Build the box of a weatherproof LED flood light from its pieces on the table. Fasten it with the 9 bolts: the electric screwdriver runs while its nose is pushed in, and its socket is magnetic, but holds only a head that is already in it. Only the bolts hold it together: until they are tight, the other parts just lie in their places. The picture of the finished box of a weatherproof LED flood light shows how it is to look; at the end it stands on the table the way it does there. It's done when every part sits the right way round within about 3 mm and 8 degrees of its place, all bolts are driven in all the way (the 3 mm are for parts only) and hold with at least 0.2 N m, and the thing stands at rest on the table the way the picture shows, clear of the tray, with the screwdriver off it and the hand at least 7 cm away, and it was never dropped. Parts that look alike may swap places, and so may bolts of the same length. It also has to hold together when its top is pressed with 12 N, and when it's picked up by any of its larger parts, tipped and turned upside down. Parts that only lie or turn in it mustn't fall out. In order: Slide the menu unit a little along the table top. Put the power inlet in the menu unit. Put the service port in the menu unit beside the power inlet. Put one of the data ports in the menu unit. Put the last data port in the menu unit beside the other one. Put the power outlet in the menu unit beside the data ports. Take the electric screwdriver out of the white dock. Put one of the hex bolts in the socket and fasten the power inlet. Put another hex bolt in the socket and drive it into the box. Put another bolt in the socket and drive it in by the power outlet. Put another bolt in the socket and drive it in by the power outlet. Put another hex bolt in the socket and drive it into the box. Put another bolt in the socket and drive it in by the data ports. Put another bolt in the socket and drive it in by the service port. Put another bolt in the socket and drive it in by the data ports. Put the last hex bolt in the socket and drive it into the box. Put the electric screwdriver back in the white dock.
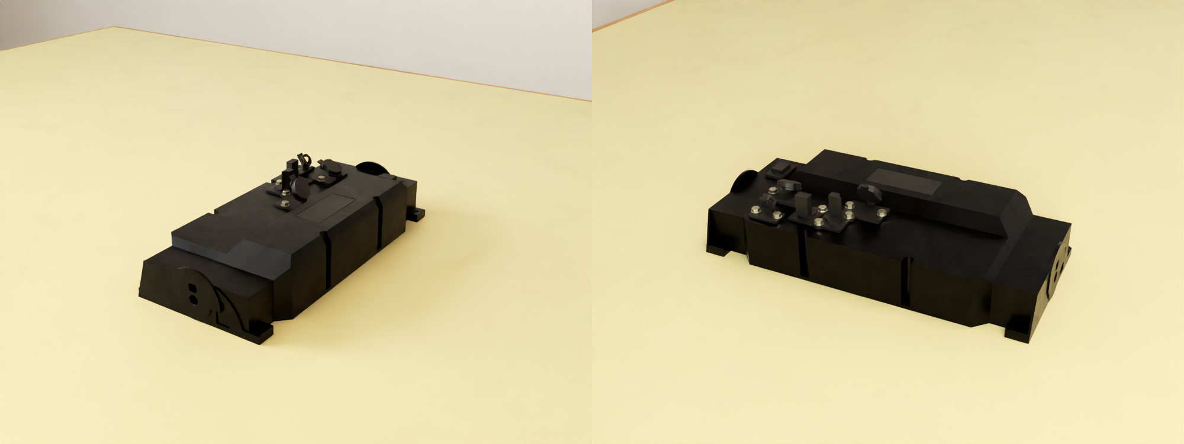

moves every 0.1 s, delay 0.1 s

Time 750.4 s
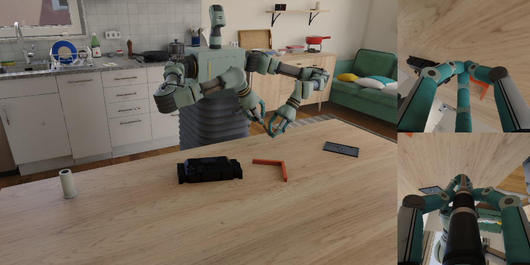C525 R565618543552582523485482597023t500479645i519509646m485508644e468587518 L584641551447581476574558533000t500507647i505497645m496497645e656593622

R501498500t502522488
R502497502t502523488
Rt502523488
R500498502t502522488i474480480
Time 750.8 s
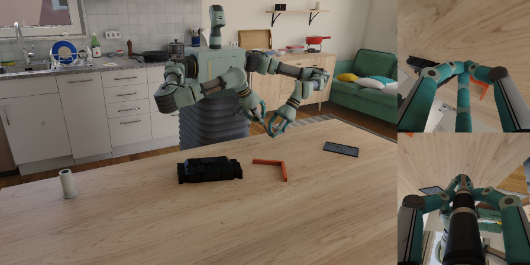C525 R566618543552582523485482597023t500479645i519509646m485508644e468587518 L584642551447581476574558533000t500507647i505497645m496497645e656593622

R498499501t502522489i474480481
R498499501t502523488
Rt502523487i473480480
Rt502523487
